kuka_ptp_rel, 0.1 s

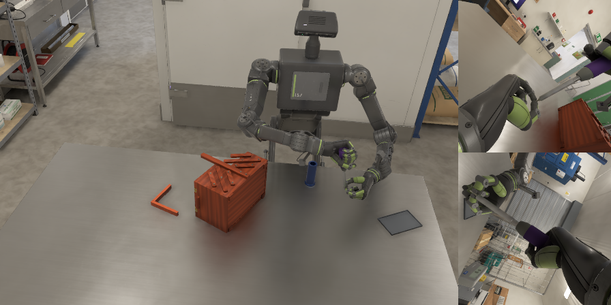R joints 71 10 -58 64 -60 43 42, 622 135 1055, 70 68 -21, -69 73 5, 0, tips 35 62 103, 20 35 71, 5 35 70, -9 31 65, -21 37 55. L joints 17 30 -18 93 93 -32 33, 554 123 884, 14 -99 -9, -98 -15 10, 0, tips 18 -41 105, 20 -53 107, 7 -45 63, -10 -43 56, -22 -42 51. Torso joints 368. Base. Camera 1958 -255 2090, -80 -4 -60, -7 100 1

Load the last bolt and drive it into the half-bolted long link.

L: GRIP(0.3)
L: SET_thumb({thumb_x 1.1, thumb_y 0.0, thumb_z 0.0})
